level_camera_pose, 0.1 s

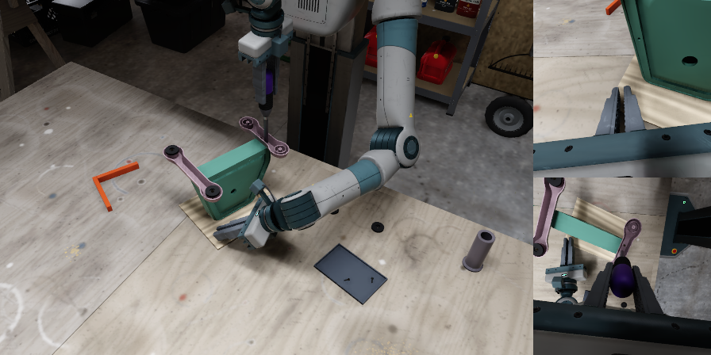R 2 636 925, 0 100 9, 59 -7 80, 33. L -110 945 769, -71 64 28, 37 0 93, 8. Base. Camera 976, 0 70 72, 100 0 0
R500659481500600509559493580033 L473736442429564528537500593008 B500500500

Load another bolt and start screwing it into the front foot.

R500659481500600509559493580023 L472738442429564528537500593009
